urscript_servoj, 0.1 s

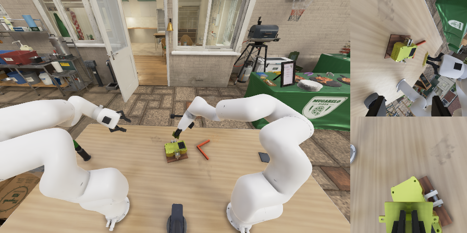R joints 11 11 19 113 36 59 -68, 457 12 202, -24 50 -84, 93 -12 -34, 7. L joints -13 -6 -19 124 45 96 -9, 423 341 293, 0 -84 -55, 51 -47 72, 60. Camera -76 4 816, 75 4 -66, 5 -100 0
servoj([0.1865, 0.1924, 0.3276, 1.9799, 0.6218, 1.0280, -1.1856]) # right
rq_move(236) # right
servoj([-0.2185, -0.1100, -0.3236, 2.1728, 0.7815, 1.6736, -0.1593]) # left
rq_move(84) # left

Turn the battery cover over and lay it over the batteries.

servoj([0.2548, 0.1991, 0.3289, 1.9696, 0.3564, 1.0175, -1.1496]) # right
rq_move(255) # right
servoj([-0.2499, -0.1285, -0.3503, 2.1040, 0.6308, 1.6810, -0.2114]) # left
